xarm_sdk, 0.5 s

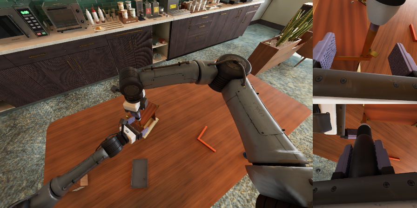R 495 -75 356, 0 1 -100, 73 -69 0, 34. L 500 -64 211, 39 -88 -26, -92 -40 -1, 94. Base. Head -27 54. Camera 225 -33 765, 52 -27 -81, -45 -89 0
right.set_servo_cartesian([495.2, -74.6, 355.6, -179.8, -0.6, 46.7])
right.set_gripper_position(308)
left.set_servo_cartesian([499.6, -63.5, 211.1, -178.6, -74.9, -67.6])
left.set_gripper_position(850)
base.move(0.0, 0.0, 0.0)
head.move(-27.0, 53.9)

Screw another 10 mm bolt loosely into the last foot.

right.set_servo_cartesian([495.1, -74.6, 351.3, -179.9, -0.7, 46.7])
right.set_gripper_position(0)
left.set_servo_cartesian([499.0, -63.2, 210.3, -179.9, -74.8, -66.3])
base.move(0.1, 0.0, 0.0)
head.move(-27.1, 53.9)
